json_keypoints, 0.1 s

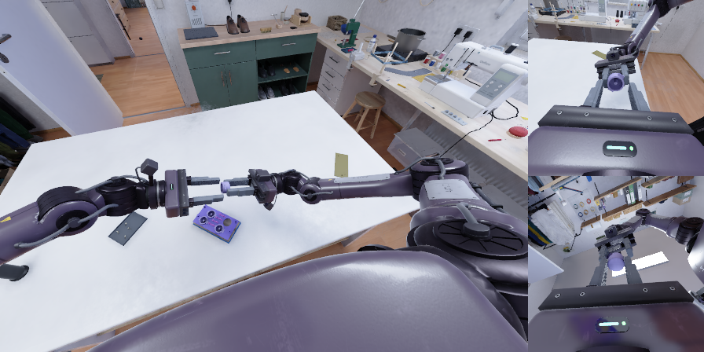R 404 -20 252, -1 94 34, -97 -9 24, 30. L 403 13 262, 0 -94 -34, -100 1 -1, 46. Base. Camera 124 -24 664, 56 -19 -81, -33 -95 0
{"right": {"points": [404.4, -132.5, 211.3, 428.0, -17.4, 246.2, 379.4, -22.1, 258.2]}, "left": {"points": [403.3, 126.4, 302.0, 370.1, 13.6, 261.1, 436.1, 13.2, 262.0]}, "base": [0.0, 0.0, 0.000]}

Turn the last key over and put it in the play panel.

{"right": {"points": [404.5, -132.6, 211.6, 425.8, -17.6, 246.8, 381.9, -21.7, 257.7]}, "left": {"points": [404.2, 124.1, 300.8, 371.1, 11.3, 259.9, 437.1, 10.9, 260.8]}}
